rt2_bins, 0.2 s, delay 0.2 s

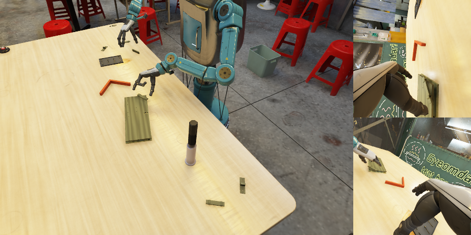R 468 -204 133, 7 34 -94, 92 33 19, 96, tips 15 -12 123, 21 106 124, 4 106 125. L 557 185 61, 57 37 -73, -67 72 -16, 55, tips 15 1 125, 15 -95 126, 6 -44 75. Base. Camera 883 1118 833, -35 -61 -71, -87 49 1

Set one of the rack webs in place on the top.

0 128 128 128 128 128 128 0 128 128 128 128 128 128 128 128 128 128 128 128 146 122 108 107 128 128 128 128 128 128 128 128 128 128 128 128
